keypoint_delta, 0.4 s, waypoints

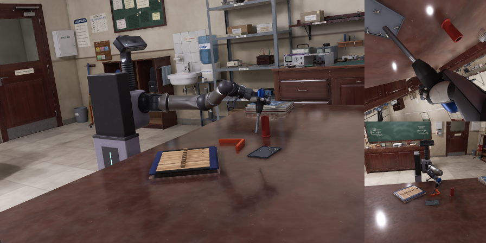R 354 304 1718, 75 8 -66, 54 50 68, 0, tips 13 41 102, 18 48 103, 3 36 103, -10 44 101. Base. Camera 526, -2 20 98, 99 11 0

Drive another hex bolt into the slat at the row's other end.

R519498492449507461458499456t501507497i500492497m500499500 B500500500
